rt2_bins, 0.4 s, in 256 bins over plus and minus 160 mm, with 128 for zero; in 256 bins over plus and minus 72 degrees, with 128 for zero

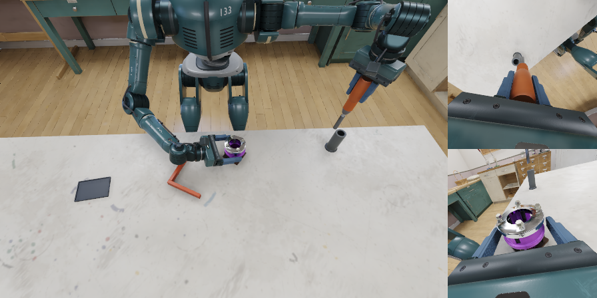R 424 83 49, -24 94 -23, 97 25 0, 93. L 400 442 282, 0 0 -100, -82 -58 0, 34. Base. Camera 882 43 724, -56 0 -83, 2 100 -1

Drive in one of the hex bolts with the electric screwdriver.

0 128 130 126 129 128 128 161 127 60 125 128 128 128 252 128 128 128
